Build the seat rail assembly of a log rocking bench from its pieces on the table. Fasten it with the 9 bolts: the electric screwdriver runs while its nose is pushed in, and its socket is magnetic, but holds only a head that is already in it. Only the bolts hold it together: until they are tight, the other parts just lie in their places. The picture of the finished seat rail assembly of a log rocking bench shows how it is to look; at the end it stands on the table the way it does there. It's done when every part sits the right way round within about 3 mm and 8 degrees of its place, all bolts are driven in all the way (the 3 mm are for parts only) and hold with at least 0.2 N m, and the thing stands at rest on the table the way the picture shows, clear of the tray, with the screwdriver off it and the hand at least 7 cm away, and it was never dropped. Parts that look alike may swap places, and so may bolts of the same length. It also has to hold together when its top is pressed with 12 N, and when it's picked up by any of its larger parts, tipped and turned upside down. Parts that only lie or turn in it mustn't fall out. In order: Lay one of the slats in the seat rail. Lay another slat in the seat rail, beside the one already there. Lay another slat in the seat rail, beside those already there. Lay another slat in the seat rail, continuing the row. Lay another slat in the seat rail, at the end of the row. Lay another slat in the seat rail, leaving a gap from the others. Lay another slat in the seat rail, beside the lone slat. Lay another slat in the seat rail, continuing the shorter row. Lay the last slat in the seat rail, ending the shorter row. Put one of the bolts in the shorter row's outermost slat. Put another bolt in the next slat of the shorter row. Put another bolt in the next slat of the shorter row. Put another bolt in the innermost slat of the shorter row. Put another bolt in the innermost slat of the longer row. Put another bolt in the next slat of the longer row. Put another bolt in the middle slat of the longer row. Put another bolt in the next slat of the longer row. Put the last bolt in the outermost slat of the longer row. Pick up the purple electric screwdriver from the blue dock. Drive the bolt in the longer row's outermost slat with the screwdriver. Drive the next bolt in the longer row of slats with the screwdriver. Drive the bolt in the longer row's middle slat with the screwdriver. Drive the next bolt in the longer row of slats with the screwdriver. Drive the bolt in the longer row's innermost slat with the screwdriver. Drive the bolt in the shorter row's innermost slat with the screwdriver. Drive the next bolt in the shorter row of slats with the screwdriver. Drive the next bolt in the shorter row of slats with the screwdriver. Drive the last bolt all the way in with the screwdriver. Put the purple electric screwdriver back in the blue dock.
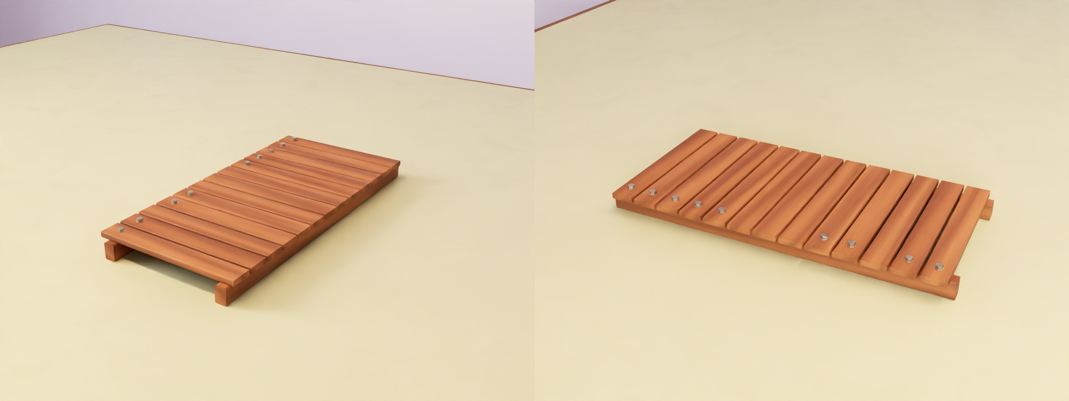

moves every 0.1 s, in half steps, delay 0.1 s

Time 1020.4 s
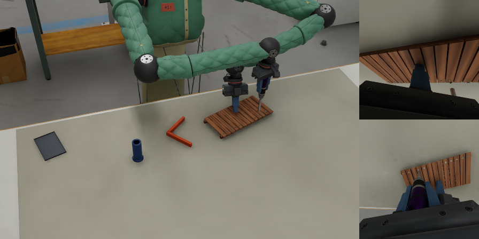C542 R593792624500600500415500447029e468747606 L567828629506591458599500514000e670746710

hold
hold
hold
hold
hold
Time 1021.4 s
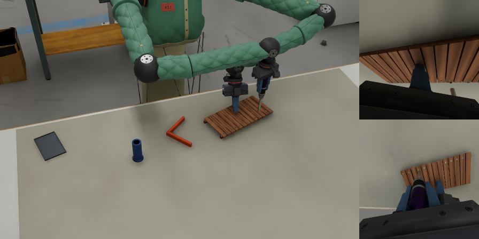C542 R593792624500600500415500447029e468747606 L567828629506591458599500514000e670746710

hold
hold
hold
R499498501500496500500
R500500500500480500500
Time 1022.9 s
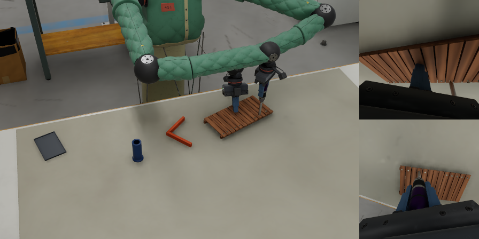C542 R594797623500600500442500418029e468747606 L567828629506591458599500514000e670746710

R497498500
hold
hold
hold
hold
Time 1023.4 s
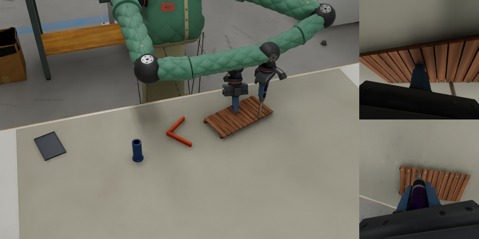C542 R594797623500600500442500419029e468748606 L567828629506590458599500514000e670746710

R497498500
R496500499
hold
R496500499
R496500499
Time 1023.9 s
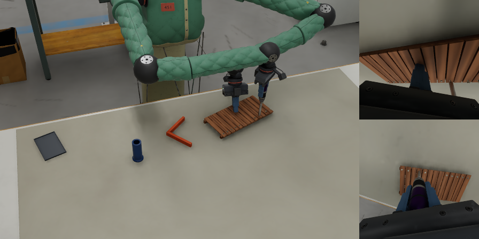C542 R594797623501600500442501419029e468748606 L567828629506590458599500514000e670746710

hold
R496500499499500501500
hold
hold
hold
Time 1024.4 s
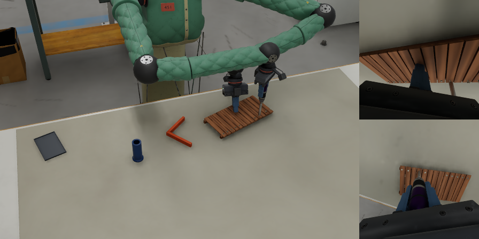C542 R594797623501600501442501418029e468748606 L567828629506590458599500514000e670746710

hold
hold
R497494500
R496486502
R494478503
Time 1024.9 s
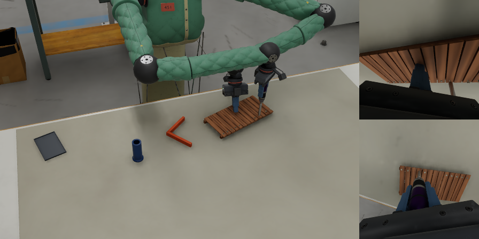C542 R593797622500600500442501419029e468748606 L567828629506591458599500514000e670746710

R490472507
R490476507
hold
hold
hold
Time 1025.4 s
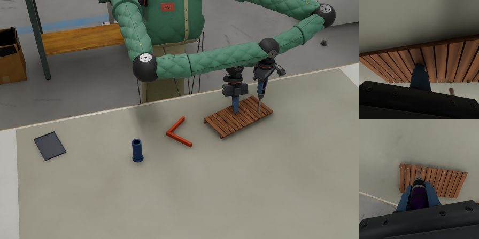C542 R592793623500600500442500419029e467745606 L567828629506591458599500514000e670746710

hold
hold
hold
hold
hold
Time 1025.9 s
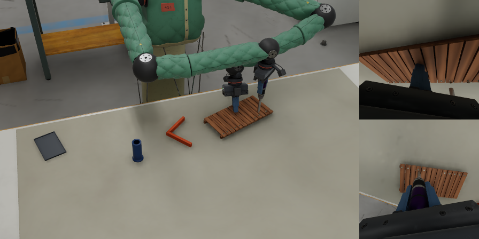C542 R592793623500600500442500419029e467745606 L567828629506591458599500514000e670746710

hold
hold
hold
hold
hold
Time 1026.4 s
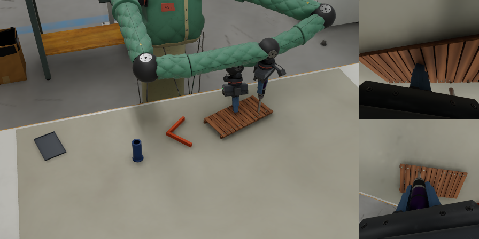C542 R592793623500600500442500419029e467745606 L567828629506591458599500514000e670746710

hold
hold
hold
hold
hold
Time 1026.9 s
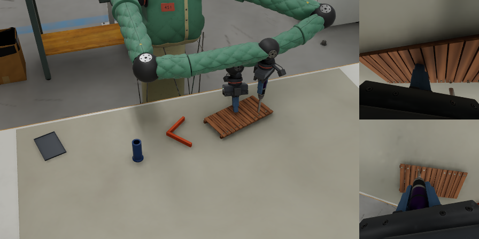C542 R592793623500600500442500419029e467745606 L567828629506591458599500514000e670746710

hold
hold
hold
hold
hold
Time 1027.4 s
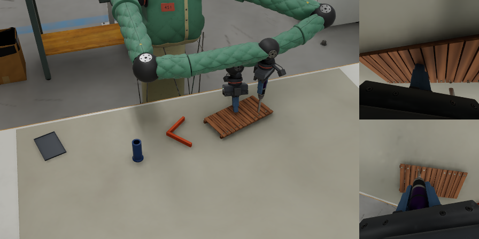C542 R592793623500600500442500419029e467745606 L567828629506591458599500514000e670746710

hold
hold
hold
hold
hold
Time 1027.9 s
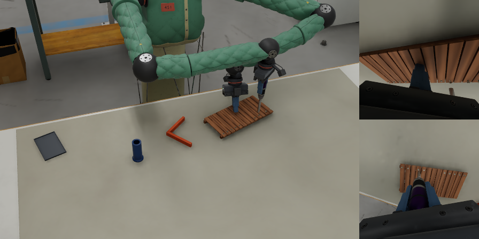C542 R592793623500600500442500419029e467745606 L567828629506591458599500514000e670746710

hold
hold
hold
hold
hold
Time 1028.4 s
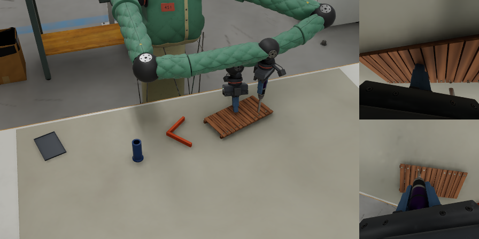C542 R592793623500600500442500419029e467745606 L567828629506591458599500514000e670746710

hold
hold
hold
hold
hold
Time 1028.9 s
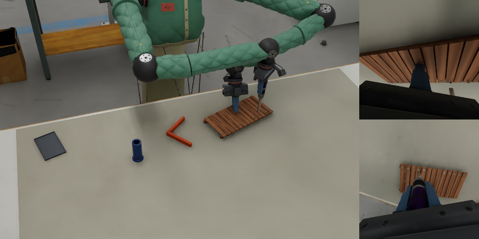C542 R592793623500600500442500419029e467745606 L567828629506591458599500514000e670746710

hold
hold
hold
hold
hold
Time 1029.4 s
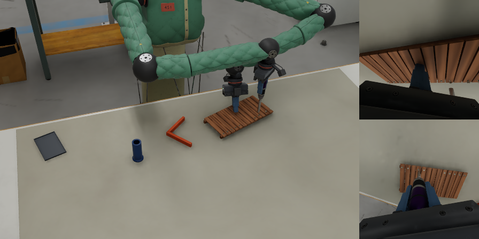C542 R592793623500600500442500419029e467745606 L567828629506591458599500514000e670746710

hold
hold
hold
hold
hold
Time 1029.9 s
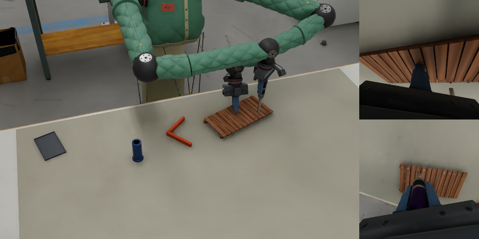C542 R592793623500600500442500419029e467745606 L567828629506591458599500514000e670746710

hold
hold
hold
hold
hold
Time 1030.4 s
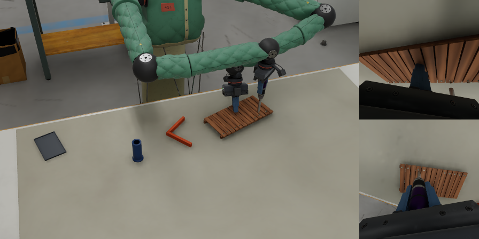C542 R592793623500600500442500419029e467745606 L567828629506591458599500514000e670746710

hold
hold
hold
hold
hold
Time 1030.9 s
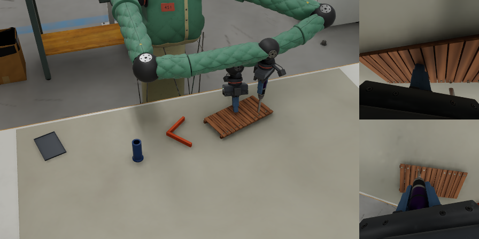C542 R592793623500600500442500419029e467745606 L567828629506591458599500514000e670746710

hold
hold
hold
hold
hold
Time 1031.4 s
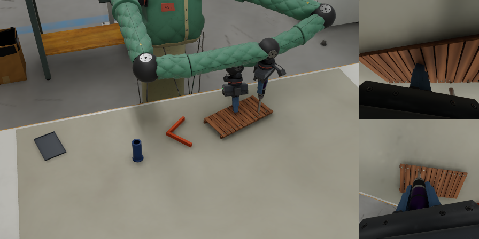C542 R592793623500600500442500419029e467745606 L567828629506591458599500514000e670746710

hold
hold
hold
hold
hold
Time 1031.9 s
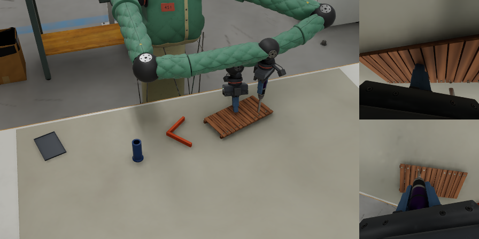C542 R592793623500600500442500419029e467745606 L567828629506591458599500514000e670746710

hold
hold
hold
hold
hold
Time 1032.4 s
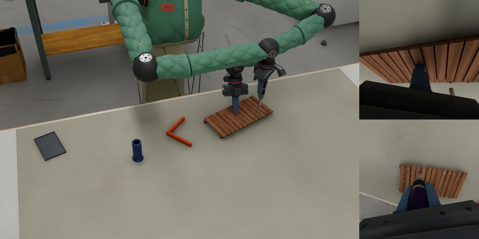C542 R592793623500600500442500419029e467745606 L567828629506591458599500514000e670746710

hold
hold
hold
hold
hold
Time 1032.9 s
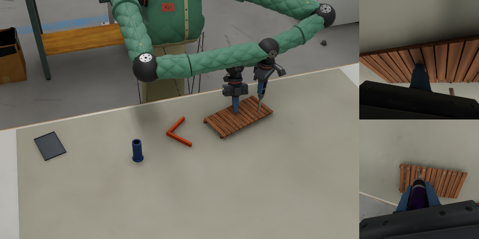C542 R592793623500600500442500419029e467745606 L567828629506591458599500514000e670746710

hold
hold
hold
hold
hold
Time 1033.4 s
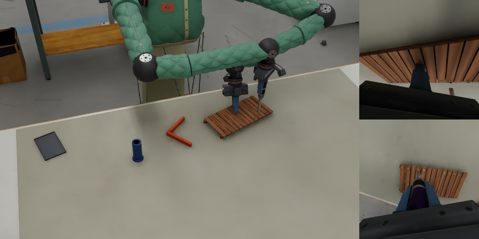C542 R592793623500600500442500419029e467745606 L567828629506591458599500514000e670746710

hold
hold
hold
hold
hold
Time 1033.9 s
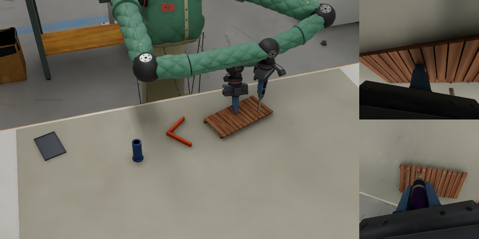C542 R592793623500600500442500419029e467745606 L567828629506591458599500514000e670746710

hold
hold
hold
hold
R499496501500498500500
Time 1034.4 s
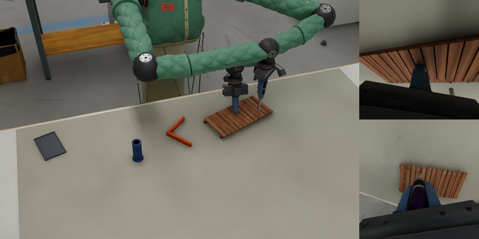C542 R592793623500600500442500419029e467745606 L567828629506591458599500514000e670746710

R501502499500482500500
R506508497500466500500
R506512497500468500500
R503512500500478500500
R499506501499488499500
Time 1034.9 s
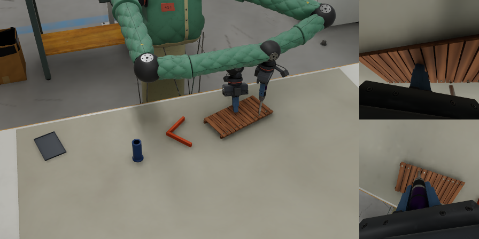C542 R594795623500600500460500409029e468746606 L567828629506591458599500514000e670746710

R499502501
hold
R499498501
hold
R499498501
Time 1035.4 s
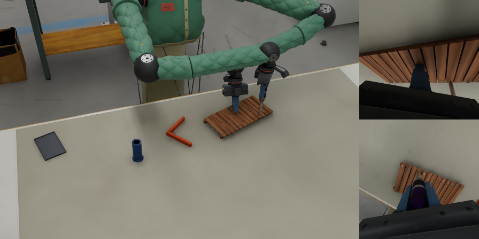C542 R594797623500600500463500407029e468746606 L567828629506591458599500514000e670746710

hold
hold
R497500503
hold
R496500502
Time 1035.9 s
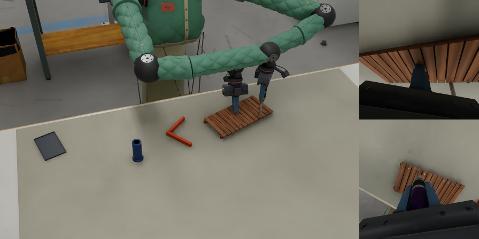C542 R594797623500600500463500407029e468747606 L567828629506590458599500514000e670746710

R496500499
R496500499
R496500499500500500500
hold
hold
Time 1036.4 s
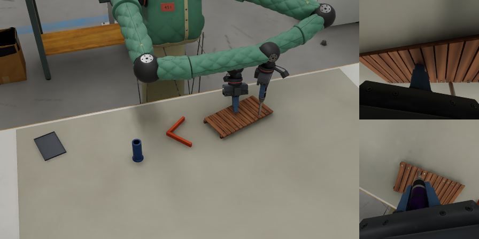C542 R593797622500600500463500407029e468747606 L567828629506590458599500514000e670746710

hold
hold
hold
hold
hold
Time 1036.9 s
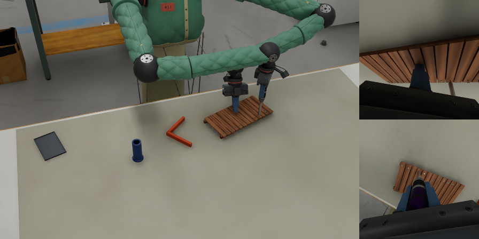C542 R593797622500600500463500407029e468747606 L567828629506590458599500514000e670746710

hold
R499498501
R499490501
R497482500
R493472502
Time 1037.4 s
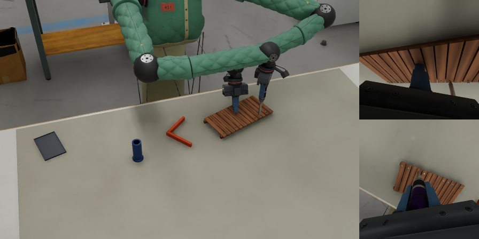C542 R594796622500600500463500407029e468747606 L567828629506591458599500514000e670746710

R489470503 L499506501
R492480503
hold
L499508501
hold
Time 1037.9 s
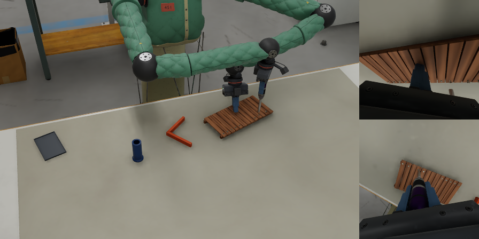C542 R592792623500600500463500407029e467744606 L567828629506591458599500514000e670746710

hold
hold
hold
hold
hold
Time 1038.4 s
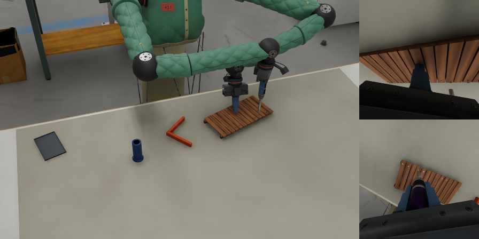C542 R592792623500600500463500407029e467744606 L567828629506591458599500514000e670746710

hold
hold
hold
hold
hold
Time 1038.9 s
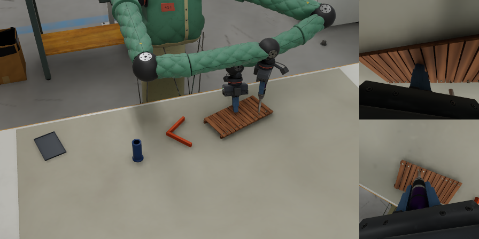C542 R592792623500600500463500407029e467744606 L567828629506591458599500514000e670746710

hold
hold
hold
hold
hold
